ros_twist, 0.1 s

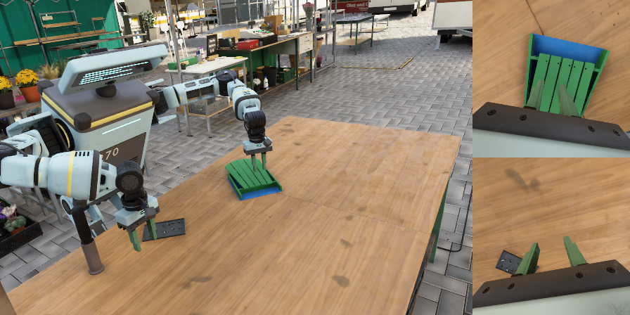R 509 -239 882, 0 0 -100, 1 -100 0, 49. L 508 370 840, 5 -4 -100, -65 -76 0, 29. Base. Camera 1234 -701 1484, -56 71 -41, 81 58 -9

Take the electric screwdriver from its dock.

right_twist: {linear: {x: 0.000, y: 0.000, z: 0.000}, angular: {x: 0.00, y: 0.00, z: 0.00}}
right_gripper: {position: 0.049}
left_twist: {linear: {x: -0.004, y: 0.000, z: 0.005}, angular: {x: 0.00, y: 0.00, z: 0.00}}
left_gripper: {position: 0.029}
cmd_vel: {linear: {x: 0.000, y: 0.000}, angular: {z: 0.00}}
